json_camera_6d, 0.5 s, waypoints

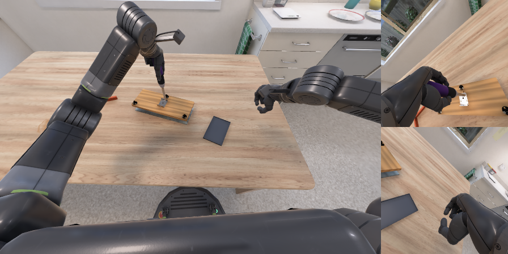R 272 -77 519, 0 54 84, -6 -84 54, 1, tips 17 35 106, 18 59 107, 6 43 74, -10 40 66, -21 39 60. L -128 -220 537, -5 58 81, 3 81 -58, 23, tips 14 -27 124, 23 -64 125, 6 -65 125, -10 -43 57, -22 -42 51. Base. Head -3 53. Camera 559, 0 -53 -85
{"right": {"position": [0.272, -0.077, 0.519], "rotation": [-0.998, 0.046, -0.034, -0.057, -0.842, 0.537], "gripper": 0.001, "thumb": [0.017, 0.035, 0.106], "index": [0.018, 0.059, 0.107], "middle": [0.006, 0.043, 0.074], "ring": [-0.010, 0.040, 0.066], "little": [-0.021, 0.039, 0.060]}, "left": {"position": [-0.128, -0.220, 0.537], "rotation": [0.998, -0.001, 0.057, 0.034, 0.813, -0.582], "gripper": 0.023, "thumb": [0.014, -0.027, 0.124], "index": [0.023, -0.064, 0.125], "middle": [0.006, -0.065, 0.125], "ring": [-0.010, -0.043, 0.057], "little": [-0.022, -0.042, 0.051]}, "base": [0.000, 0.000, 0.000], "head": [-0.059, 0.922]}

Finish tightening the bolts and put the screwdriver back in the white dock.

{"right": {"position": [0.272, -0.077, 0.519], "rotation": [-0.998, 0.045, -0.034, -0.056, -0.842, 0.537], "gripper": 0.001, "thumb": [0.018, 0.035, 0.106], "index": [0.018, 0.059, 0.107], "middle": [0.006, 0.043, 0.073], "ring": [-0.010, 0.040, 0.065], "little": [-0.021, 0.039, 0.060]}, "left": {"position": [-0.128, -0.218, 0.542], "rotation": [0.998, -0.002, 0.056, 0.034, 0.813, -0.582], "gripper": 0.008, "thumb": [0.014, -0.050, 0.116], "index": [0.022, -0.054, 0.122], "middle": [0.006, -0.052, 0.120], "ring": [-0.010, -0.042, 0.056], "little": [-0.021, -0.042, 0.051]}, "base": [0.000, 0.000, 0.000], "head": [-0.059, 0.922]}
